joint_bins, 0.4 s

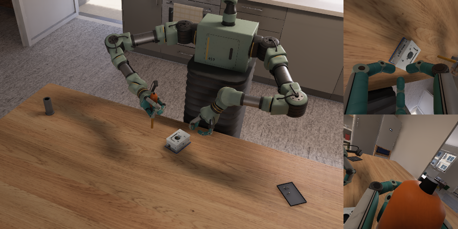R joints 74 63 -104 118 87 28 64, 533 -146 231, 65 76 1, 76 -65 -8, 0, tips 0 0 136, -14 -15 81, 1 -1 86. L joints 79 33 -95 123 -134 65 36, 429 -4 109, 18 -50 -85, 72 -52 46, 26, tips 0 21 132, 18 -11 132, -18 -11 132. Torso joints 338. Base. Camera 1637 313 1158, -74 -27 -61, -37 93 4

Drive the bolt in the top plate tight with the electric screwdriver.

125 107 124 130 163 139 83 2 128 128 128 127 127 126 128 128 128 115 127 121 119 115 100 113 46 128 128 128 128 128 128 128 128 128 128 128 128 128
